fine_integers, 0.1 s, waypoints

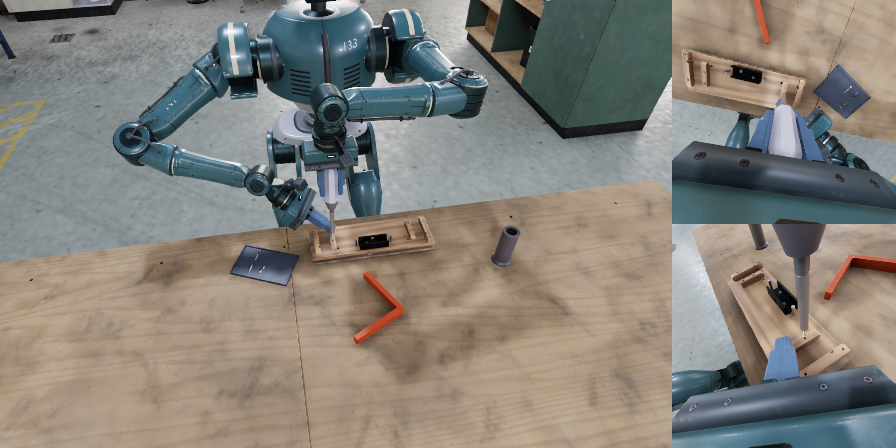R 378 -37 53, 32 75 -58, 92 -39 0, 0. L 413 -35 205, 0 0 -100, 0 -100 0, 29. Base. Camera 1138 -128 819, -70 10 -70, 16 99 -2
37773,-3703,5350,-20151,-13363,-10425,0,41256,-3469,20540,31405,-13,24,2920,0,0,0

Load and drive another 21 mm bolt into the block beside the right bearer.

37801,-3686,5171,-20108,-13434,-10299,0,41232,-3506,20434,31241,-41,38,33,0,-29,0
